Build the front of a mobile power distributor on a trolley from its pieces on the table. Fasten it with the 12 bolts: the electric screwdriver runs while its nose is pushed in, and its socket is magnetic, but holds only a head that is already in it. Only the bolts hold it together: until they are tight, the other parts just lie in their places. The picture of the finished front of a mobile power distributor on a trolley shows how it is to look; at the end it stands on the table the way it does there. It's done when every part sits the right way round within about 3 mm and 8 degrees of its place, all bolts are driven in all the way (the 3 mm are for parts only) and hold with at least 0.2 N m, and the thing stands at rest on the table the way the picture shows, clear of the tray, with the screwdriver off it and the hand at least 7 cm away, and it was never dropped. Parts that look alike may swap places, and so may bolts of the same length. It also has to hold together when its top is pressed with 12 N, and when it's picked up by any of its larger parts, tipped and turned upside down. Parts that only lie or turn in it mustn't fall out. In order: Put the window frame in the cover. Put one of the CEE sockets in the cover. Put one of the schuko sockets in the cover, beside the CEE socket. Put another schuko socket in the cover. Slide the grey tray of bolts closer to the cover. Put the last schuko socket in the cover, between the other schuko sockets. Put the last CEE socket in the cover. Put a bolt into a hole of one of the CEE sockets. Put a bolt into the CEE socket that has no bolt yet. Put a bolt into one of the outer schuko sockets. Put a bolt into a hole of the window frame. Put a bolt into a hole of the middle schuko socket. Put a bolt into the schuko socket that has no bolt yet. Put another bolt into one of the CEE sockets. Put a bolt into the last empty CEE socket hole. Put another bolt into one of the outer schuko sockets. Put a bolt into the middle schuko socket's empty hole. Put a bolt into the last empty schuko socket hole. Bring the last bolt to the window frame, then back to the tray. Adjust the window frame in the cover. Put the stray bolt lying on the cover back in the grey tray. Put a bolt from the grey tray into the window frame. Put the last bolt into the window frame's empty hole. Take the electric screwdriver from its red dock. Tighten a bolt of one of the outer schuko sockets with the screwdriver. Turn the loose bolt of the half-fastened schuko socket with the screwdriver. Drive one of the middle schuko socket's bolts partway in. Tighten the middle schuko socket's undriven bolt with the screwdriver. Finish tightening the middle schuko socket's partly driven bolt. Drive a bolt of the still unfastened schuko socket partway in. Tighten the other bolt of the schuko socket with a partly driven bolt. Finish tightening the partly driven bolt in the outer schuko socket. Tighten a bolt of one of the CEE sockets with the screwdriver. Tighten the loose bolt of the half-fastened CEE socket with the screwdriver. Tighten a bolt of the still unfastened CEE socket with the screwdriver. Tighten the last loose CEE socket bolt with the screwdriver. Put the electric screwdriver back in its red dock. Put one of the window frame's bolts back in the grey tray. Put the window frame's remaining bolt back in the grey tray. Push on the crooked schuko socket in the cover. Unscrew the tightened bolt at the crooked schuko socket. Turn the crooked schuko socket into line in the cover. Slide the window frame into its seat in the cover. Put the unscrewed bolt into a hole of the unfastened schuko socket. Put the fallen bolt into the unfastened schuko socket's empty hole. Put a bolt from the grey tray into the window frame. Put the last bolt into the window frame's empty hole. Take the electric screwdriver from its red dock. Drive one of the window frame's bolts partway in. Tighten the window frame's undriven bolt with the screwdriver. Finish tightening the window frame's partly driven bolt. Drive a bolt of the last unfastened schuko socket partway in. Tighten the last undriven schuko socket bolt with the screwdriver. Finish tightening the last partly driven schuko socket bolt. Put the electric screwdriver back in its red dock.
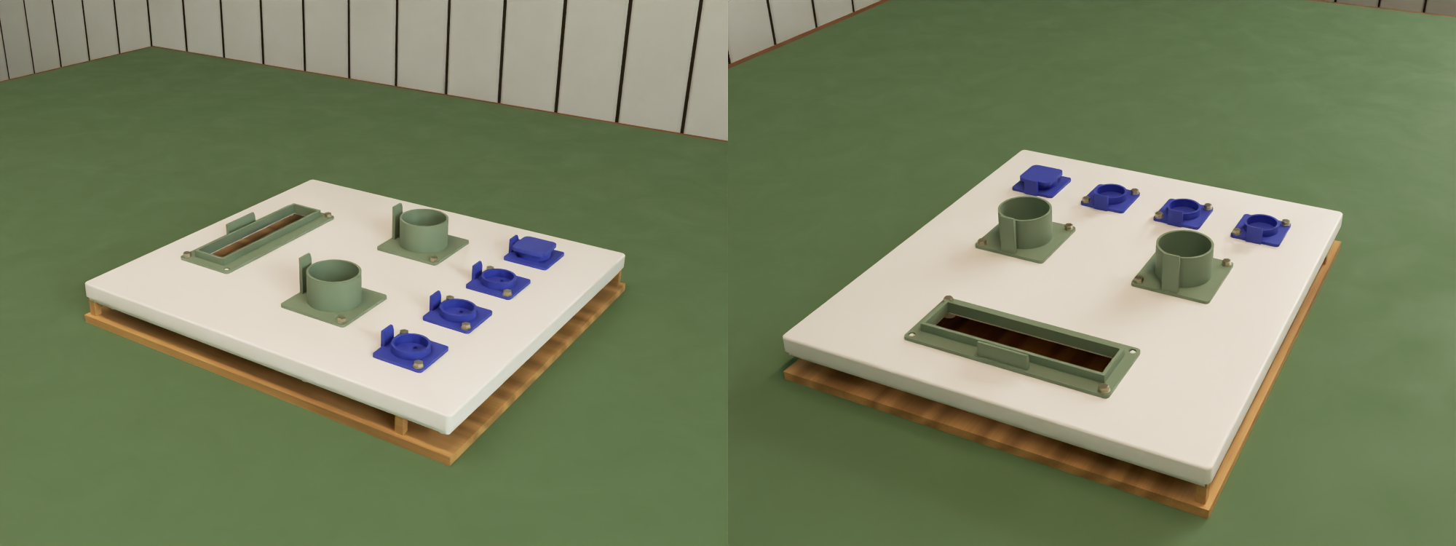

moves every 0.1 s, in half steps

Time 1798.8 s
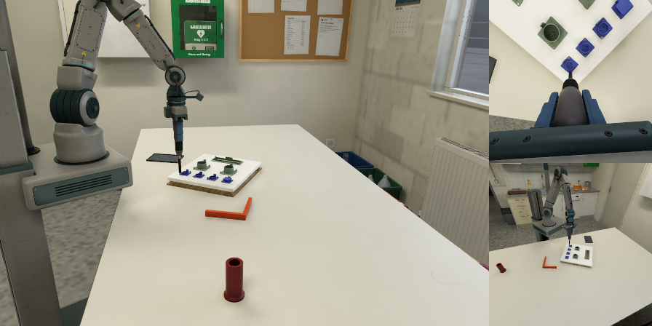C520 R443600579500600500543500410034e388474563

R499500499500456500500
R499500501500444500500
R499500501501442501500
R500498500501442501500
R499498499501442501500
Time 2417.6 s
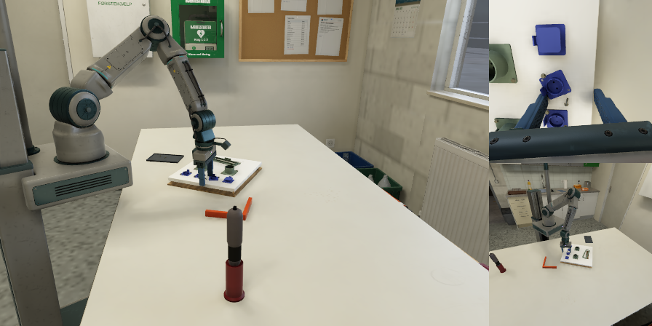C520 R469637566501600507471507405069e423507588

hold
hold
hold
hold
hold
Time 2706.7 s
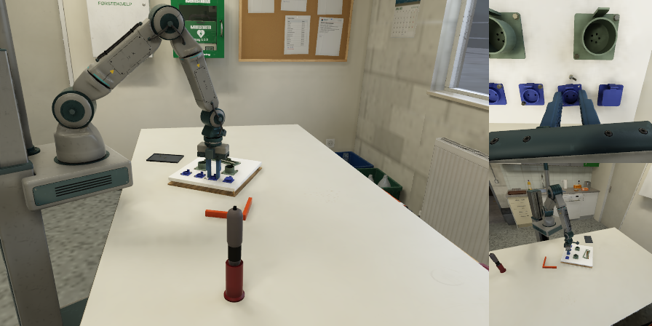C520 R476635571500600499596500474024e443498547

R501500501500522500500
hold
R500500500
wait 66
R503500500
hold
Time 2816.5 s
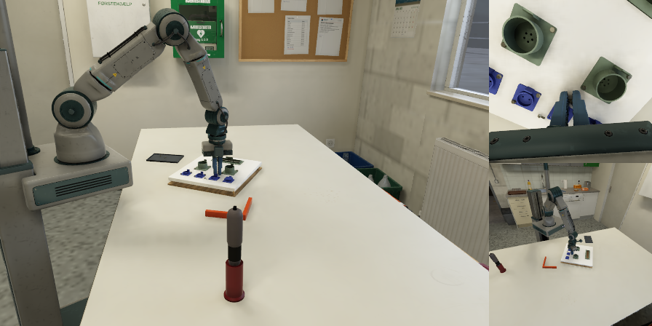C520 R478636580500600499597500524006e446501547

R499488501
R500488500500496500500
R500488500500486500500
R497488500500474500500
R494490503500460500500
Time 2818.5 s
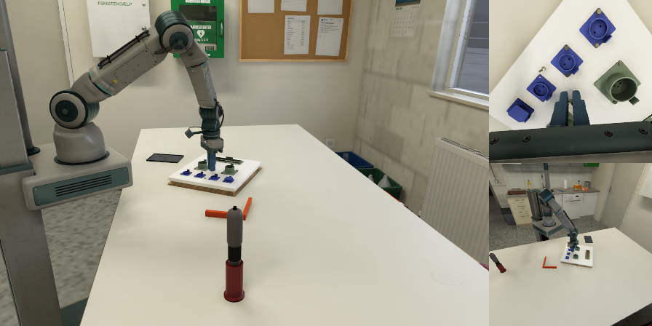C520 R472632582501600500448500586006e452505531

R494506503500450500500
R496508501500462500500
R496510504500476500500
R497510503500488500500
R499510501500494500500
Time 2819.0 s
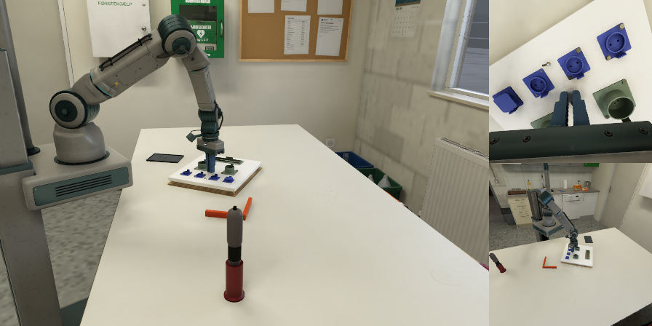C520 R471634582501600501428500570006e454508529

R500510500
hold
R500504500
hold
hold
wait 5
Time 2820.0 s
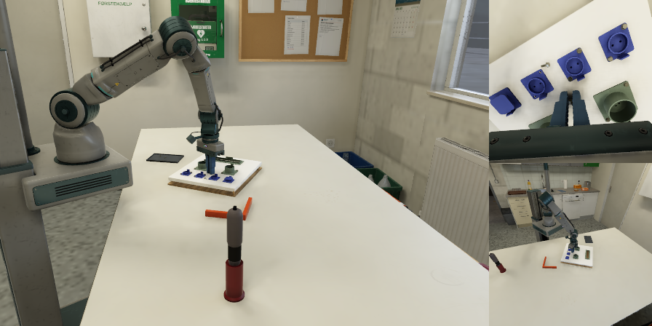C520 R471636582501600501428500569006e454509530

R500500500500500500514
R500500500500500500506
hold
hold
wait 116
R500496500
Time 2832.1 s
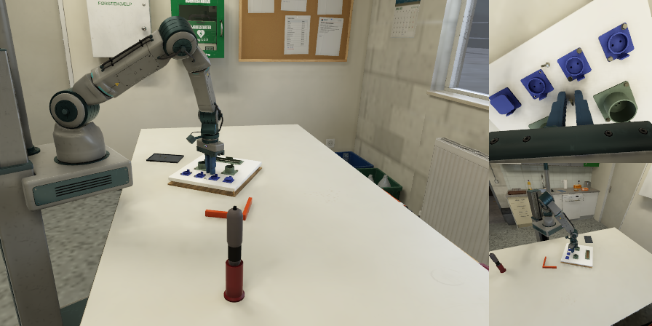C520 R471636582501600501428500569012e454509530

R500492500
R499486499
R499476499503500497500
R499456499507498493500
R499438496513496488500e462448462
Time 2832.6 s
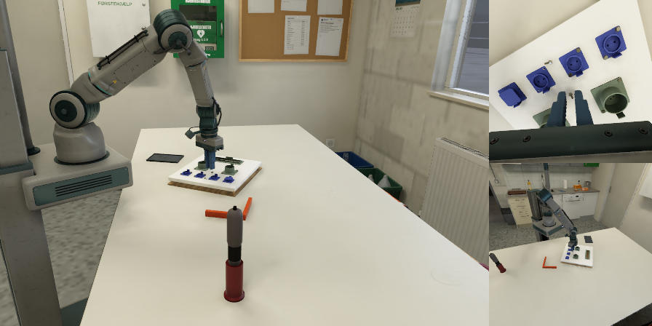C520 R471629582504600504427500569012e451504528

R499424490525492480500
R499426487531490474500
R498448489526492478500
R499476496519494485500
R500488497515494489500
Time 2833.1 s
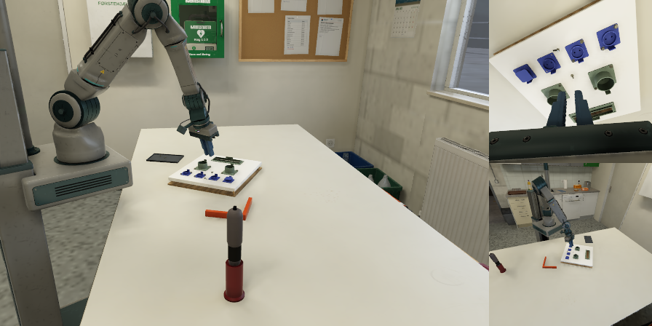C520 R471616580520595526423499563012e437488520

R487496495513492493500e458464552
R487492495514494492500e443458591
R500484500516496488500
R510478499518496484500e460478551
R502490490529492479500
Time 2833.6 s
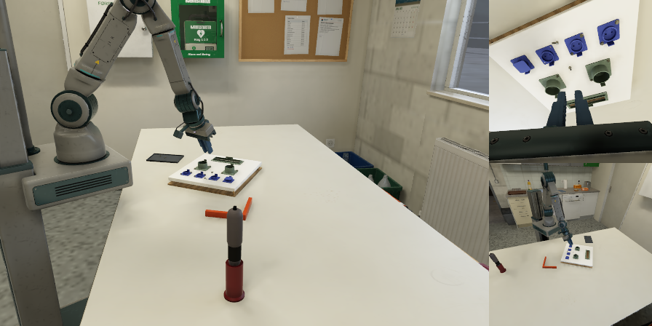C520 R470612579528587541419498559012e425480536

R495498486544488471500
R495508486547488468500e552544539
R496524484542490472500e570576585
R492536488536490477500e574614636
R490544493533490480500e572650654
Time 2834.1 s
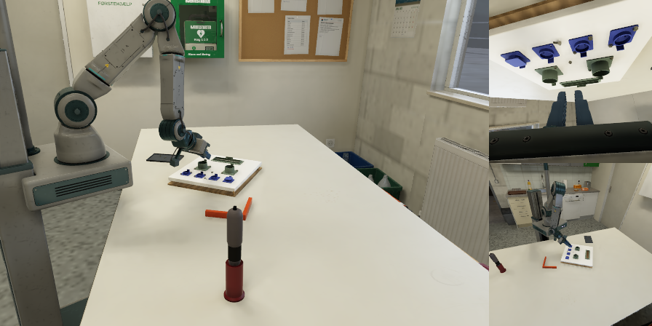C520 R468617575540558571413499550012e437494555

R492554491530490483500e568680641
R492560491525492485500e557682606
R492550494517496492500e537634561
R493532495509498498500e520578528
hold
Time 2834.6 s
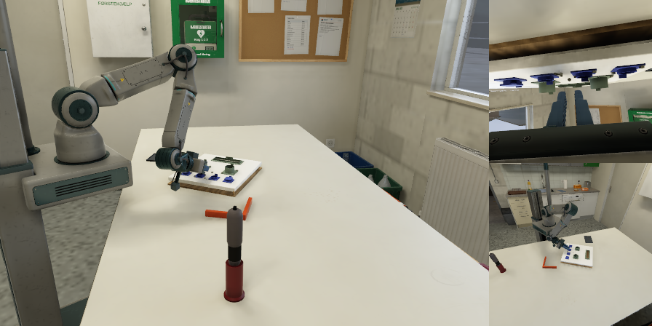C520 R467628573541543581411500545012e448530578

hold
hold
R500502500
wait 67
R503502503
R505504509
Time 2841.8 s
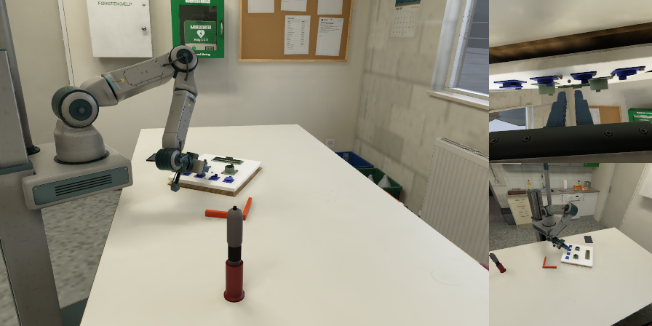C520 R467629574541543581411499545012e448531578

R511508520
R516514532
R518516538
R518516535501498499500
R514512527
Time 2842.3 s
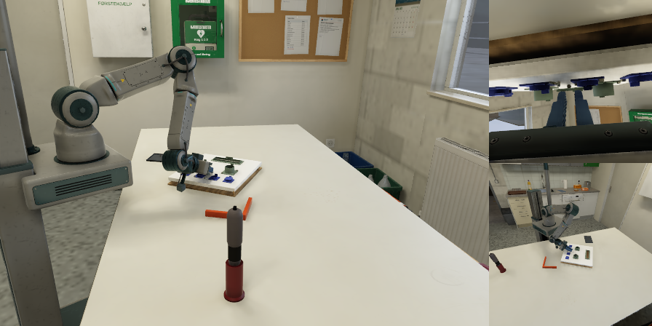C520 R471632581540542581411499545012e446531581

R509512519500500500500
R505510514
R505506509
R504504504
hold
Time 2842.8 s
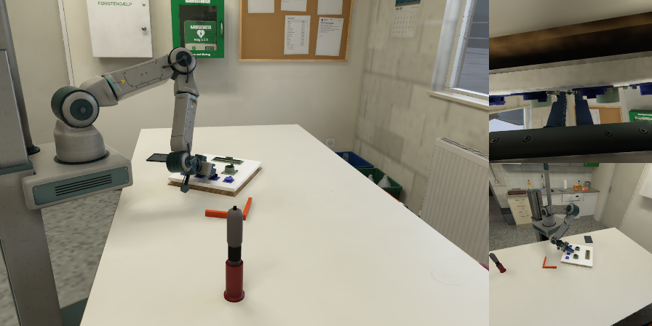C520 R473634585540542581411499545012e446532582

hold
hold
hold
hold
hold
hold
hold
hold
R501500501
R501502501
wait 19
R500502500500500500488
hold
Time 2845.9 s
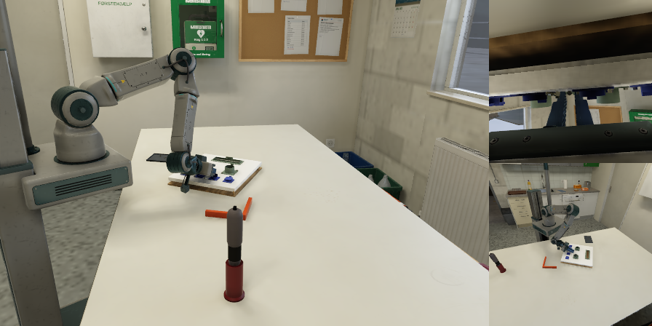C520 R473634585540542581411499545006e446533582

hold
hold
hold
R500502500499500501500
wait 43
R500500500
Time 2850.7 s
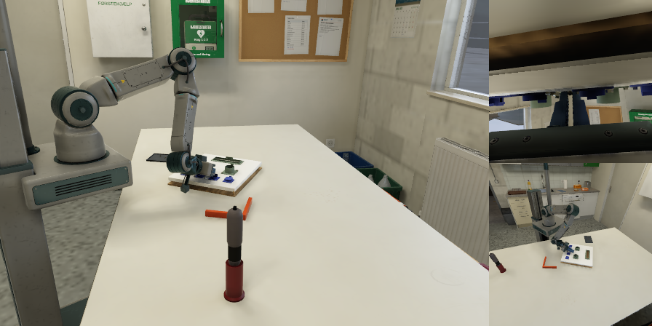C520 R473634585540542581411499545006e446532582

R500496500
R501490499
R501482499496504501500
R504480496491508505500e473464512
R507480493484516509500e448458535
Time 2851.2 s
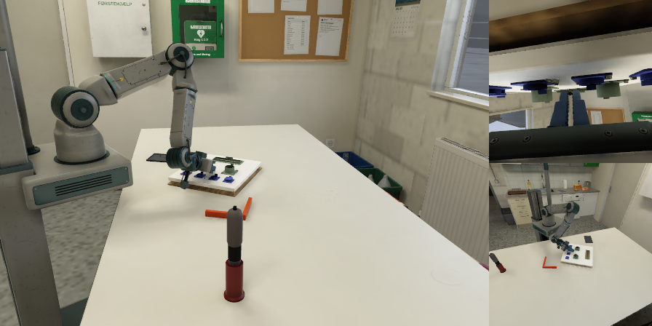C520 R473632585541544580411499546006e443528583

R513486491477526516500
R518490487468536524500e417420531
R519496480461544531500
R519498477460546537500
R516498477462548541500
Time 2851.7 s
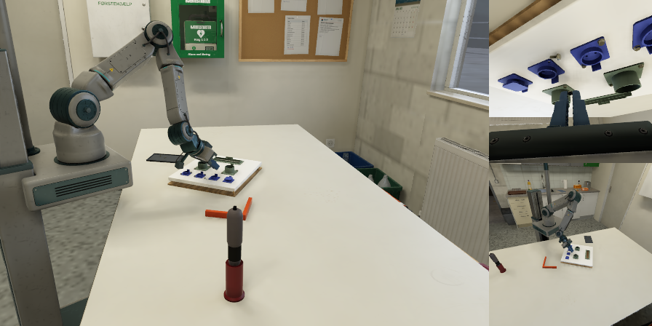C520 R477629581548574548431497572006e424509589

R514498476464548544500
R511496479469544543500
R509494483479530530500
R506496489488518519500
R499500493494514517500e546476414
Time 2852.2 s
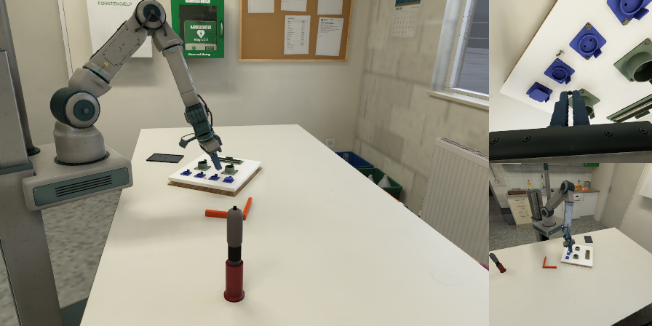C520 R479628576533593517457499590006e424494573

R507496499497512511500e534484439
R511494498498512510500
R501498499495512513500
R497498494492514515500
R502496490492524527500
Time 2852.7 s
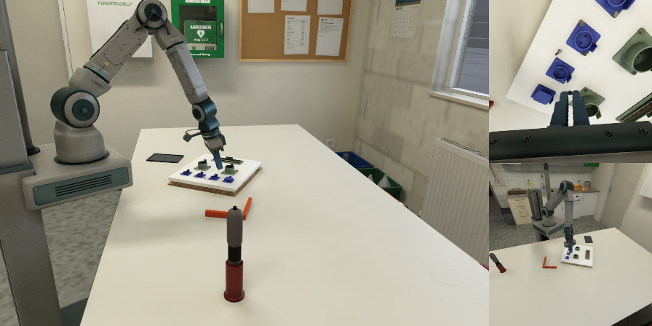C520 R480628576523597510467498595006e424494574

R505496487490536542500
R503500489488540546500
R502506487490536539500
R502516490495526530500
R500524494498516518500
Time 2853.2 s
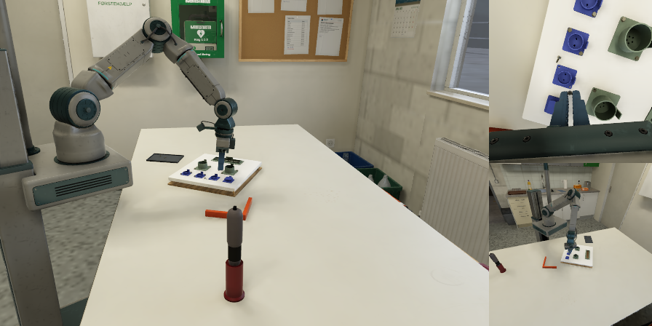C520 R481628573490599500498500600006e426510588

R500524500500508508500
R499520501
R499512501
hold
hold
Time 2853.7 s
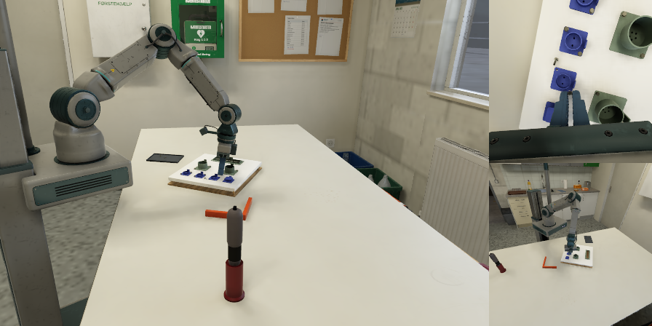C520 R481632573486599500502500600006e429513588

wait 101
R501502499
R501506499500500497500
R501508499502500496500
R500506500
R503504500
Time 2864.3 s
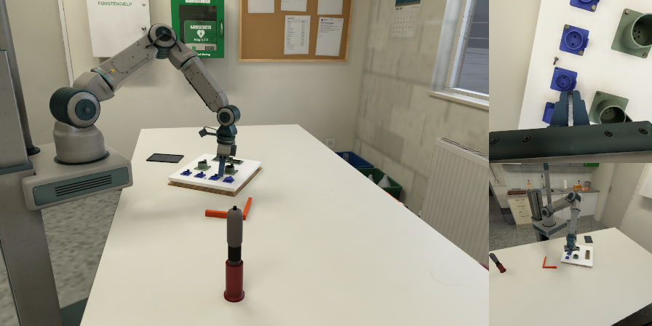C520 R481634573488599501502500600006e429513588

R503504500
R500504500
R497502500
hold
R500500500
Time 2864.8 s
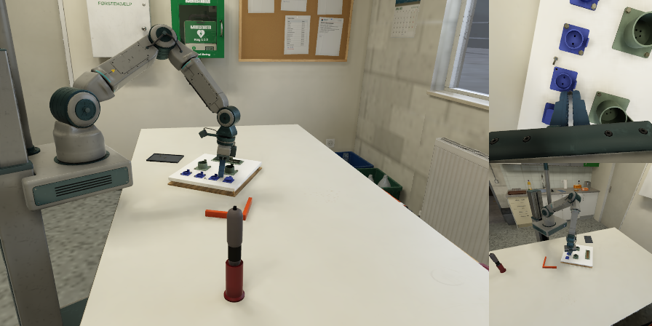C520 R481634573488599501502500600006e429514588

hold
R501502501
hold
R500502500
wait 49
R500502500
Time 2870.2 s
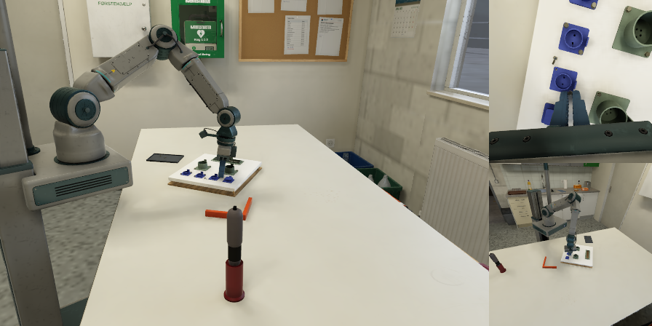C520 R481635573488599501502500600006e430514588

R499504499
hold
R499504499
hold
R499504499
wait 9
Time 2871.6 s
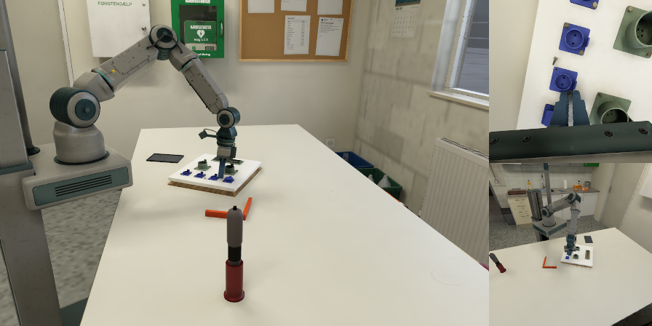C520 R481635572488599501502499600006e430514588

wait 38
R499504499500500500514
R499504499500500500506
R500502500
hold
hold
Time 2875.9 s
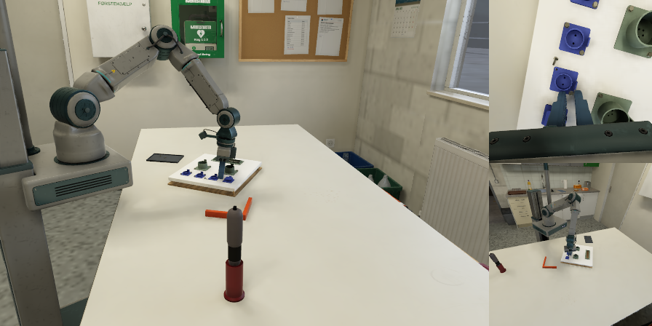C520 R481636572488599501502499600012e430515588

hold
hold
hold
hold
hold
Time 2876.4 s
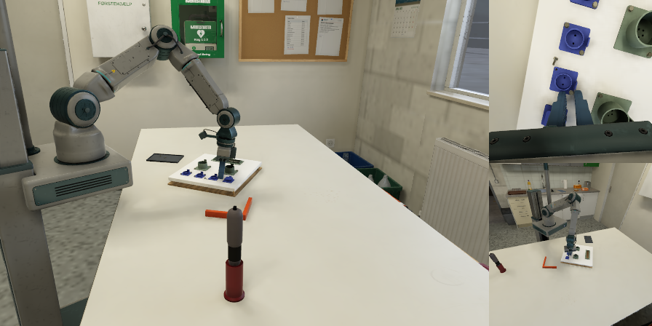C520 R481636572488599501502499600012e430515588

hold
hold
hold
hold
hold
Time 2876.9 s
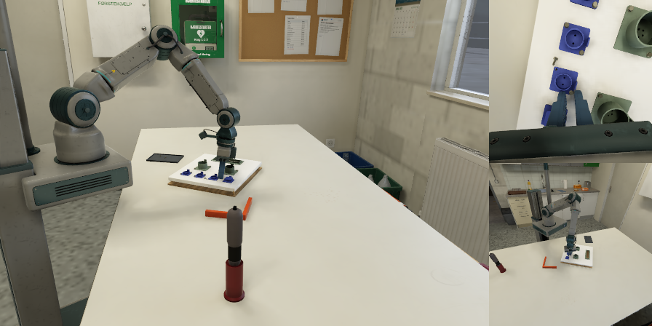C520 R481636572488599501502499600012e430515588

hold
hold
hold
hold
hold
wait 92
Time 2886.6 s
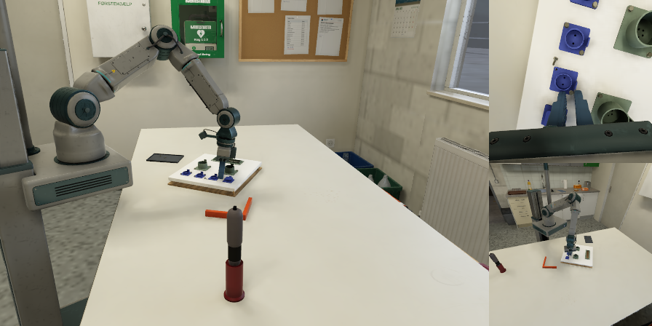C520 R481636572488599501502499600012e430515588

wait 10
R500498500
R500494500
R500490500
R499484501499500499500
R497478500499502496500
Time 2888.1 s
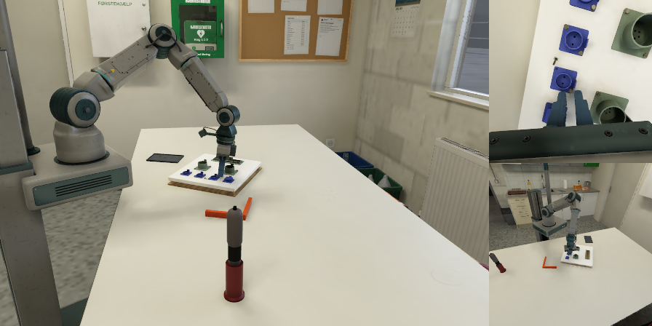C520 R481633573489599500502500600012e429513588

R493474501498506489500
R486474502499512479500
R477480508497518465500
R470486506493524452500
R469490504491524452500
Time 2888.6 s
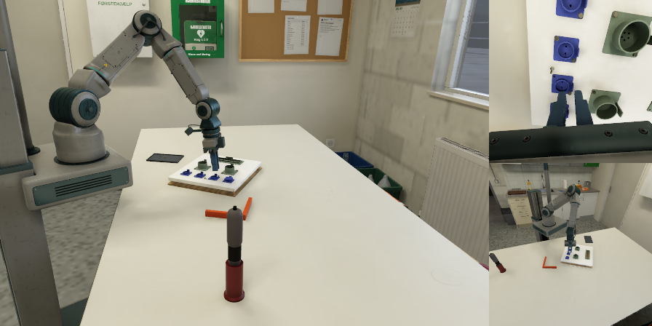C520 R477628574513599498514500599012e416503589

R472494502492522459500
R476498503492520464500
R474498502489520464500e505462458
R467492503483524455500
R463486499480530445500e472506520
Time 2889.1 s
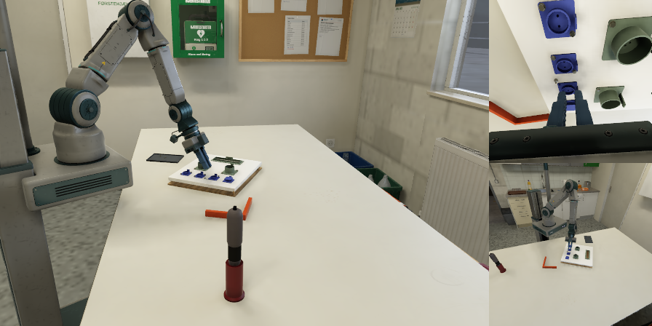C520 R469627574549585480537501593012e409494585

R456488505475530441500
R457492504474528445500
R466498499476524457500
R473504498481518468500
R483508499488512481500
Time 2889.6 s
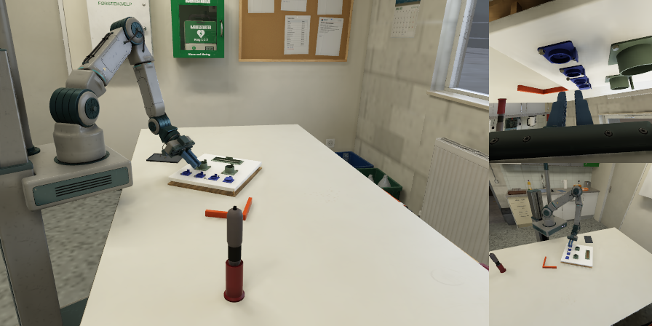C520 R459626575570555454555499583012e396507602

R492508500493506490500
R499506499
hold
hold
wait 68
R504502496
